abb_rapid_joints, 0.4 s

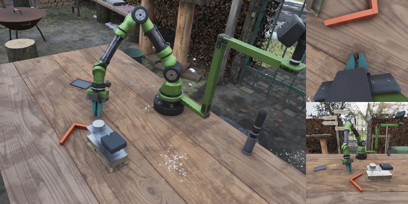R joints 53 32 30 120 -10 30 -74, 361 -131 15, 20 17 -96, 65 -76 0, 14. Camera 760 763 756, -53 -63 -56, -79 60 7
MoveAbsJ [53.2,31.9,29.6,119.9,-10.0,30.1,-74.3], vmax, fine, tool0;
g_MoveTo 14.1;

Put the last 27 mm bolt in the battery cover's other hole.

MoveAbsJ [63.3,34.5,35.3,120.4,4.9,30.6,-98.9], vmax, fine, tool0;
